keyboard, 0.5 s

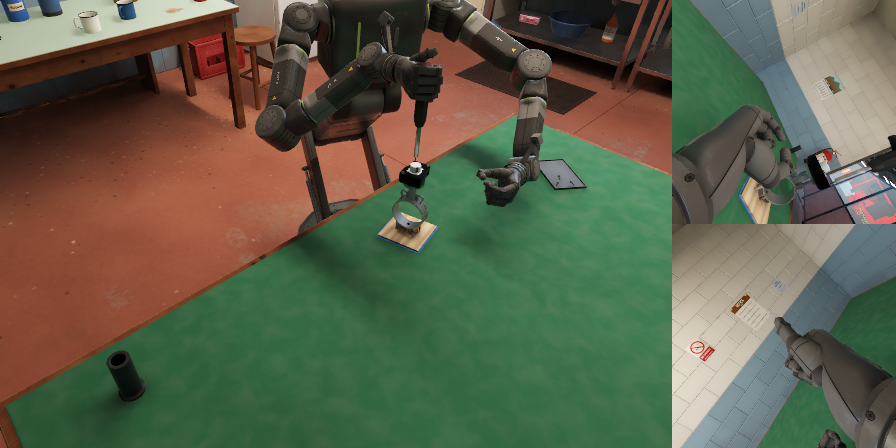R 248 422 994, 95 -8 -30, -31 -11 -94, 0, tips 66 95 80, 22 41 70, 5 37 67, -11 36 67, -29 47 73. L 347 684 980, -95 -25 -21, -21 -2 98, 4, tips 18 -34 106, 18 -61 108, 6 -44 74, -10 -40 66, -21 -39 60. Base. Camera 835, 0 64 77, 100 0 0

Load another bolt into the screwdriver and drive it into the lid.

R> f2
